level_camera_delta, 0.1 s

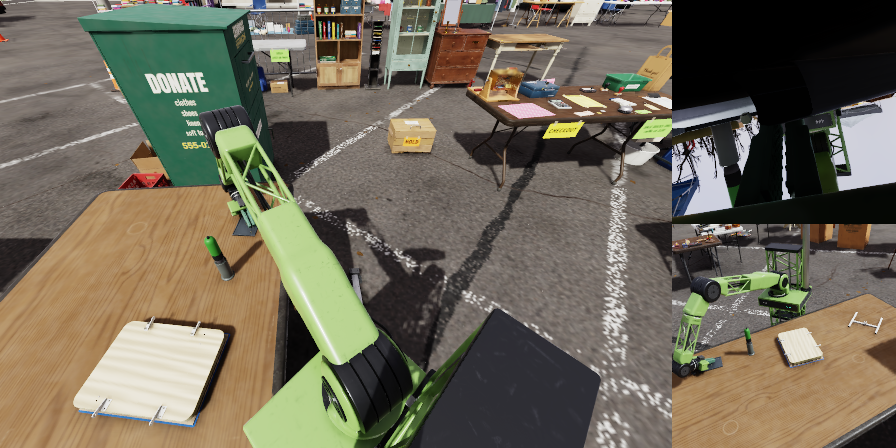R -359 780 762, 46 47 -76, 85 0 52, 6. Base. Camera 790, 0 71 71, 100 0 0

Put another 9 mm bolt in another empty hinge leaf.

R500495500501500501494 B500500500
